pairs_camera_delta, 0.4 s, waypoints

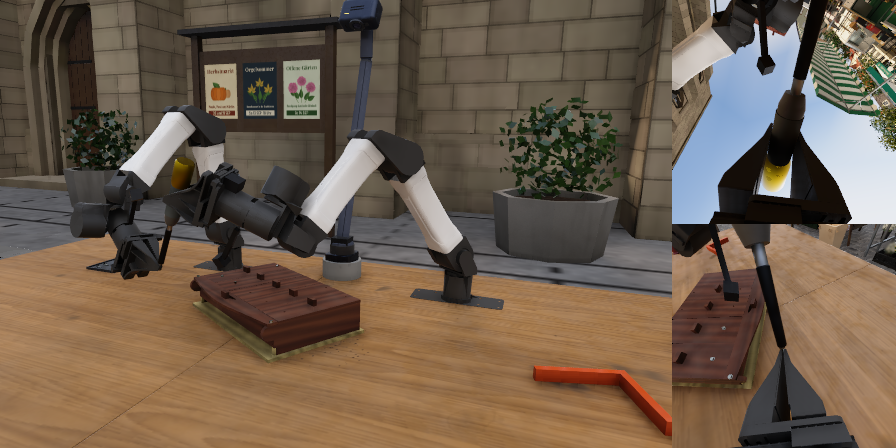R -348 80 942, 59 65 -48, -69 8 -72, 2. L -291 -46 867, -89 -45 9, -28 36 -89, 29. Camera 368, 1 -98 -19

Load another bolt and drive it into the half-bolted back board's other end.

R: position x=+0 y=-1 z=-3 rotation rx=-1.3 ry=-0.5 rz=+0.4 grip=-2 | L: position x=+0 y=+0 z=-1 rotation rx=+0.0 ry=-0.1 rz=+0.0 grip=-5
